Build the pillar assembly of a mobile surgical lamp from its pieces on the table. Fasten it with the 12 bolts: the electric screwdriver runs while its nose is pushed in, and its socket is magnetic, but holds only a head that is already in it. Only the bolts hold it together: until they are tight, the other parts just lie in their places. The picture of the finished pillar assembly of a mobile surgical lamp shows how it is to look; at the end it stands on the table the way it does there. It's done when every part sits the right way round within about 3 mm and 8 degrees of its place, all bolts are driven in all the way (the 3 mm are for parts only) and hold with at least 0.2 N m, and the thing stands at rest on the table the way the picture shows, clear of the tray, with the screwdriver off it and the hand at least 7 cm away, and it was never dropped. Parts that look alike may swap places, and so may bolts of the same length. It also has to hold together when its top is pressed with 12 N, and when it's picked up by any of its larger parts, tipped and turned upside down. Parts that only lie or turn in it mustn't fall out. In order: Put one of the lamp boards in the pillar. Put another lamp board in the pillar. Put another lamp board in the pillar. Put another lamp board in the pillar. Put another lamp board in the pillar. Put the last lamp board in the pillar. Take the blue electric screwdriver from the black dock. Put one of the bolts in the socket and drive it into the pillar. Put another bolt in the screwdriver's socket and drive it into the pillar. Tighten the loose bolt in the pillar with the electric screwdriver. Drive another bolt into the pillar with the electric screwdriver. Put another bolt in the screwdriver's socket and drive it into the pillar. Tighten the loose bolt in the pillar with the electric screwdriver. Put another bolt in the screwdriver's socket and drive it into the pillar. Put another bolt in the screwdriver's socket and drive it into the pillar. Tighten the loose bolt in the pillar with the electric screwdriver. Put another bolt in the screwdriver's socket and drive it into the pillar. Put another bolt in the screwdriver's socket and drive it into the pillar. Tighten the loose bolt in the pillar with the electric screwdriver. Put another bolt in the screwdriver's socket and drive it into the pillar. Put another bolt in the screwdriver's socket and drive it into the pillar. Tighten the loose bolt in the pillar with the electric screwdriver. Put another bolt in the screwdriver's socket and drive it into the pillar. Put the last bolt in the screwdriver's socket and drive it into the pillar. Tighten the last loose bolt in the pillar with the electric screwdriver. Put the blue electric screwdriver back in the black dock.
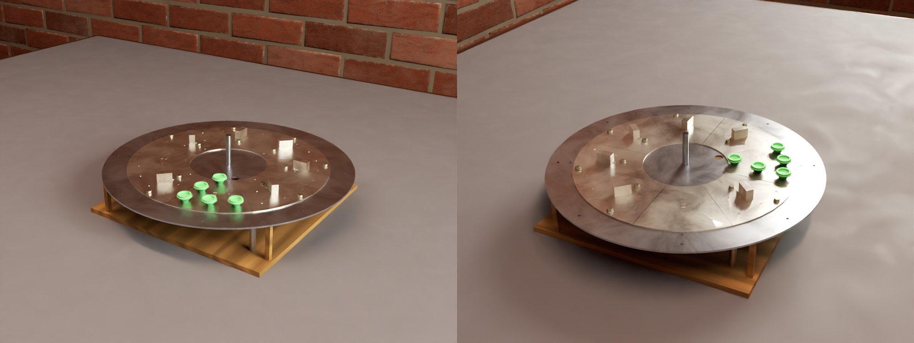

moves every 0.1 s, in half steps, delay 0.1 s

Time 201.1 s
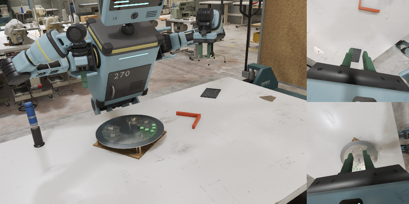C523 R425595518500600500474500597030e356574520 L565595606500600499412501547030e593571671

B503517500
B502513500
B501509500
hold
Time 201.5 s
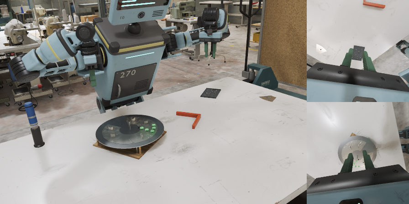C523 R432595521500600500474500597030e363574523 L572595609500600499412501547030e600571674

hold
hold
hold
hold
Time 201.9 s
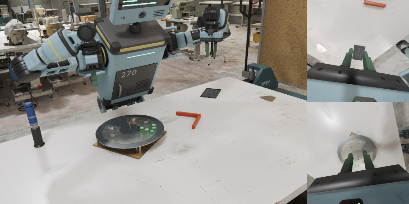C523 R433596522500600500474500597030e364574523 L573595609501600499412501547030e601571675

hold
hold
hold
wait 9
L506502501500496500500
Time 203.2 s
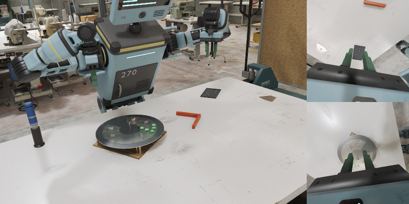C523 R433596522500600500474500597030e364574523 L573595609501600499412501547030e601571674

L517506502500488500500
L535514502500474500500
L556522504500460500500
L573530506500448500500
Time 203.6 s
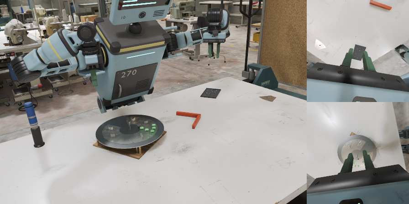C523 R433596522500600500474500597030e364574523 L578597610500600499406501534030e600573677

L584538508500438500500
L588542509500434500500
L588542511500432498503
L590542511500432498500
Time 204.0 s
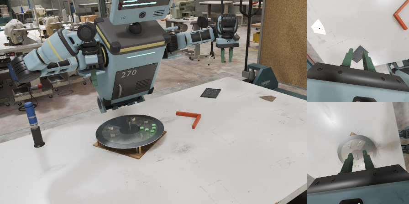C523 R433595522500600500474500597030e364574523 L597606612500600500401500488030e599577683

L592542508500432498496
L592542510500432498500
L592542510500432498500
L592542510500432498500
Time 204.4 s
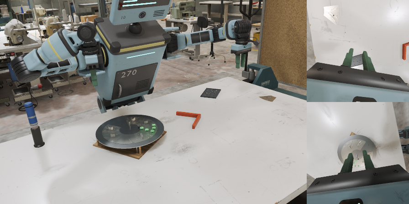C523 R433596522500600500474500597030e364574523 L617615614500600500420500440028e598580686

L593540506500432498500
L593540504500432498500e507498478
L592540507500434498500
L592540508500434498503
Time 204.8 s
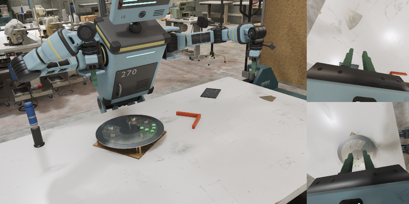C523 R433595522500600500474500597030e363574523 L637624616501600500460500408028e599580683

L590542507500434500500
L579548503500442498495
L562558501500456498500
L539566500500472498500
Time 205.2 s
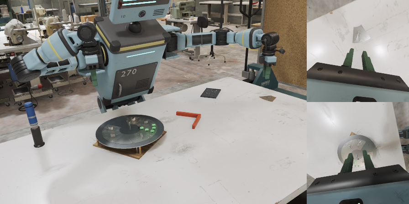C523 R433596522500600500474500597030e363574524 L655634618500600501504501400026e601582675

L520566500500486498500
L508558498e501510496
L502550498
L500534498
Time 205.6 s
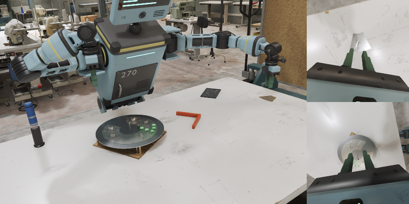C523 R433596522500600500474500597030e364575523 L659648618500600501514501401026e602585670

L500522498
L498514498
hold
L500500500
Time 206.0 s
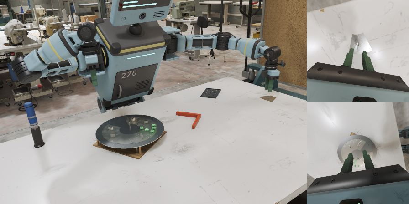C523 R433595522500600500474500597030e364575523 L659652618501600501514500401026e602587670

hold
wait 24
L500500500500500500503
L502508500
L503516497498502500494
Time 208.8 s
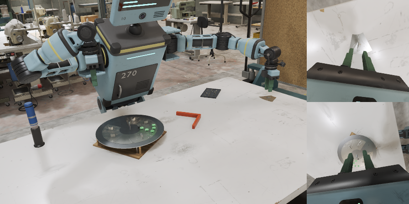C523 R433596522500600500474500597030e364575523 L659652618501600500514500401029e602587670

L505526497498504500500
L507532496500506500500
L505534497
L503532495
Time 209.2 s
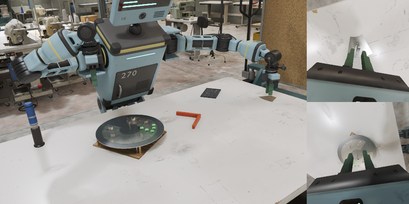C523 R433595522500600500474500597030e364575523 L660658617500600500510500401022e603589668

L502524498
L500516500
L500508500
L500504500
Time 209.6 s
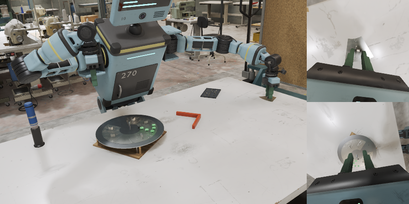C523 R433596522500600500474500597030e364575523 L660663617500600500510500401022e603591666

hold
L500500500500500500478
hold
hold
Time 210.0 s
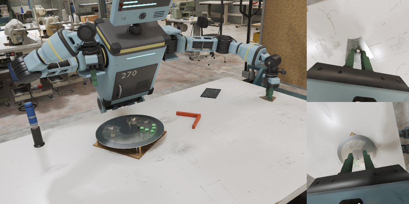C523 R433596522500600500474500597030e364575523 L660663617500600500510500401013e603591665

hold
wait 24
L498498500
L498490500
L500476500
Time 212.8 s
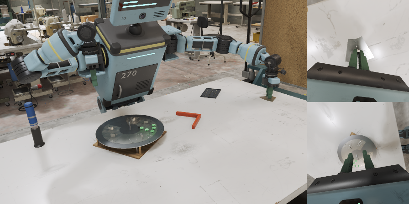C523 R433596522500600500474500597030e364575523 L660663617500600500510500401007e603591666

L500456500
L500436500
L500416500
L502404498
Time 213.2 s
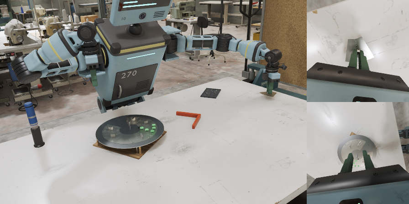C523 R433596522500600500474500597030e364575523 L660654617501600500510500401007e603588668

L500402500
L500402502
L502400502
L504400501
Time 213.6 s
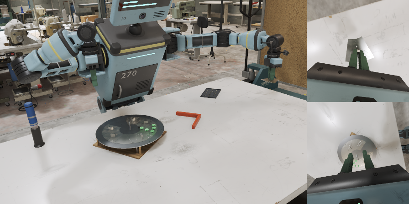C523 R433596522500600500474500597030e364575523 L661633617501600500510500401007e603582669

L502402502e500462484
Re500500500 L500408502
L500420500
L498434498
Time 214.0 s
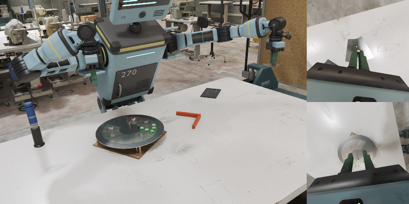C523 R433595522500600500474500597030e364575523 L661611617501600500511499401007e603575665

L498444498
L498458498
L500472500
L500484498
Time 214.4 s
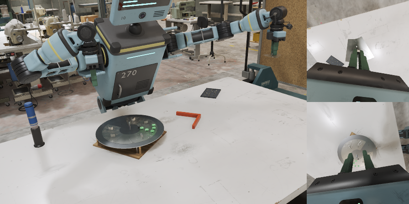C523 R433595522500600500474500597030e364575523 L661599617500600500511500401007e602570661

L500494500
hold
hold
hold
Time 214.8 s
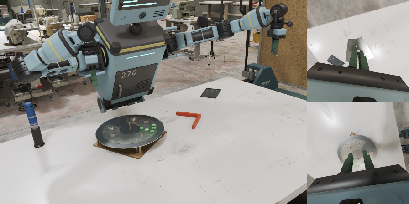C523 R433596522500600500474500597030e364575523 L661596617501600500511500401007e602569660

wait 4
B499499497
B497496485
B495491468
B492487453
B489484442
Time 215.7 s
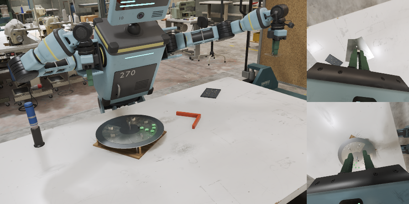C523 R426595523499600500479500598030e357575527 L658597608500600500506500400007e601569653

B488482436
B488482434
B489484439
L502500500 B491486449
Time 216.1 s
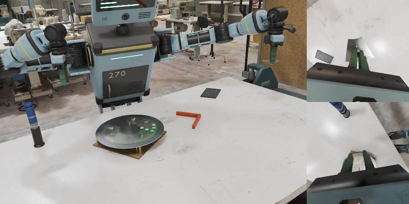C523 R395596532500600500498500600030e328575549 L639596571501600500487500401007e592569626

B493490463
B496494480
hold
hold
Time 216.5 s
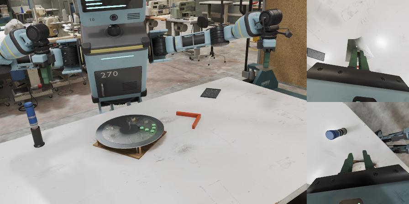C523 R377596540500600500510500600030e313575565 L623596550501600500475500403007e584569611

hold
hold
hold
hold
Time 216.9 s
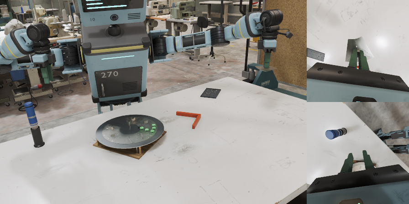C523 R378596540500600500509500600030e313575564 L624596551500600500476500403007e584569611

hold
hold
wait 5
L494502499
L485504499500502500500
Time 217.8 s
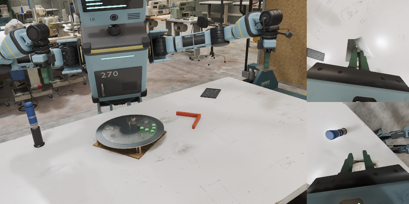C523 R377595540500600500509500600030e313575564 L624596551501600500476500403007e584569611

L467506499500506500500
L446510497500510500500
L427516495500514500500
L413518495500516502500
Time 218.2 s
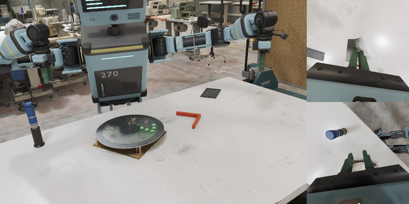C523 R377595540500600500509500600030e313575564 L617598550501600500472500404007e586571615

L405520494500516502500
L401518495500516502500
L399518496500518502500
L401518495500518502500
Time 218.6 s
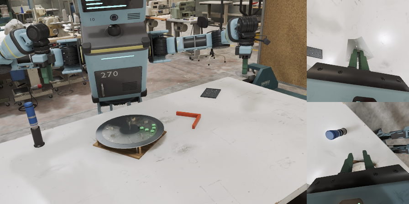C523 R377596540500600500509500600030e313575564 L597602549501600500460500408007e587575621

L402520493500518502500e500500498
L402522493500518502500
L400522493500518502500
L402524493500518502500
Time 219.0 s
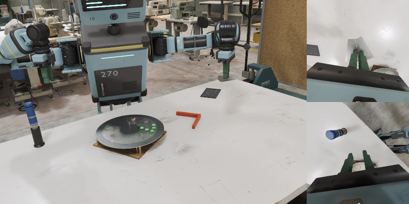C523 R377595540500600500509500600030e313574565 L576606548501600500448500414007e587576620

L404522492500516502500
L404520490500516502500e490496465
Re502504498 L402518491500518500500
L400518491498518500500e486498454
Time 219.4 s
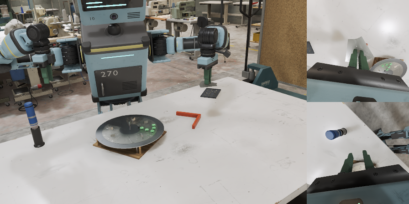C523 R377595540500600500509500600030e313574565 L554611546501600500438500422007e586576614

L400520493500518502500
L402516493500518502500
L402522493500518500500
L402522491500516500500e468498437
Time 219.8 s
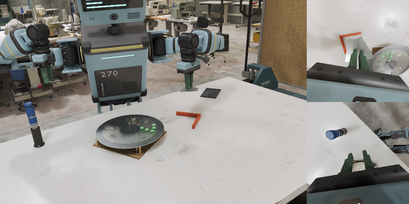C523 R377595540500600500509500600030e313575565 L533615545500600500427500431007e582577602

Re500502500 L402522493500516500500
L400522493500518502500e457500434
L402522493500518502500
L406518490498516500500
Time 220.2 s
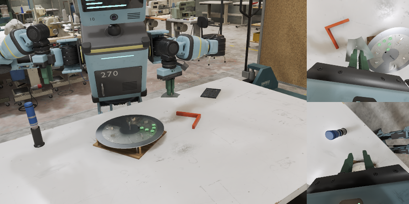C523 R377596540500600500509500600030e313575565 L511621543500600500419500441007e573577588

L406524492500516500500
L402520493500518500500
L400520493498518500500
L398522494498518502500e424502443
